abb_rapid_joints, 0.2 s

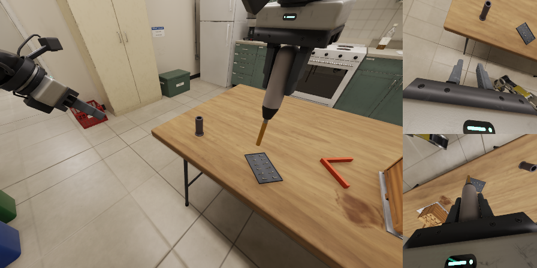R joints 128 33 -95 94 -63 106 -68, 411 -144 385, 8 -9 -99, 77 64 0, 36. L joints 87 77 -65 113 -83 76 2, 457 291 290, 47 -33 -82, -57 -82 0, 32. Torso joints 361. Base. Camera 125 1 486, 78 2 -62, 2 -100 0
T_ROB_R: MoveAbsJ [128.3,32.7,-95.1,93.9,-63.2,105.7,-68.0], vmax, fine, tool0;
T_ROB_R: g_MoveTo 35.7;
T_ROB_L: MoveAbsJ [86.7,76.9,-64.9,112.9,-83.0,75.6,2.3], vmax, fine, tool0;
T_ROB_L: g_MoveTo 31.5;
Set_torso [361.1];
Set_base [0.0,0.0,0.0];

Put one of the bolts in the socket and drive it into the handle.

T_ROB_R: MoveAbsJ [127.8,30.7,-94.8,92.1,-63.4,105.6,-68.7], vmax, fine, tool0;
T_ROB_R: g_MoveTo 25.8;
T_ROB_L: MoveAbsJ [86.4,78.8,-64.6,113.3,-82.5,75.5,1.7], vmax, fine, tool0;
Set_base [-36.0,1.5,-3.1];
